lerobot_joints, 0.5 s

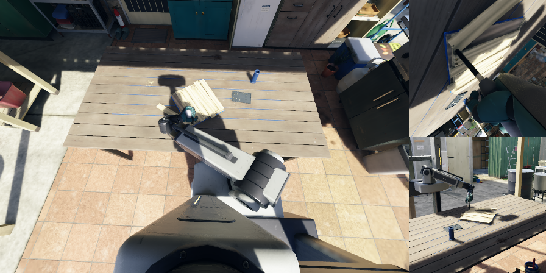R joints -55 67 34 -65 -90 10, 441 221 136, 16 -97 -16, 88 21 -42, 0, tips 37 65 102, 19 32 73, 5 29 74, -9 26 68, -21 28 65. Torso joints 690. Base. Camera 10 175 884, 36 1 -93, 3 -100 0
{"j1.pos": -55.2, "j2.pos": 67.1, "j3.pos": 34.2, "j4.pos": -65.3, "j5.pos": -90.1, "j6.pos": 9.9, "grip.pos": 0, "thumb_x.pos": 36.9, "thumb_y.pos": 65.2, "thumb_z.pos": 101.6, "index_x.pos": 19.0, "index_y.pos": 31.6, "index_z.pos": 73.5, "middle_x.pos": 5.3, "middle_y.pos": 28.8, "middle_z.pos": 73.5, "ring_x.pos": -8.6, "ring_y.pos": 26.0, "ring_z.pos": 68.4, "little_x.pos": -21.0, "little_y.pos": 27.9, "little_z.pos": 64.5, "t1.pos": 690.2, "forward.pos": 0.0, "left.pos": 0.0, "turn_left.pos": 0.0}

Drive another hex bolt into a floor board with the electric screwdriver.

{"j1.pos": -55.4, "j2.pos": 67.2, "j3.pos": 31.6, "j4.pos": -65.6, "j5.pos": -89.7, "j6.pos": 10.8, "grip.pos": 0, "thumb_x.pos": 33.9, "thumb_y.pos": 69.1, "thumb_z.pos": 99.1, "index_x.pos": 19.6, "index_y.pos": 30.5, "index_z.pos": 71.5, "middle_x.pos": 5.4, "middle_y.pos": 28.8, "middle_z.pos": 73.4, "ring_x.pos": -8.2, "ring_y.pos": 29.0, "ring_z.pos": 52.3, "little_x.pos": -17.7, "little_y.pos": 28.7, "little_z.pos": 49.4, "t1.pos": 690.4, "forward.pos": 0.0, "left.pos": 0.0, "turn_left.pos": 0.0}
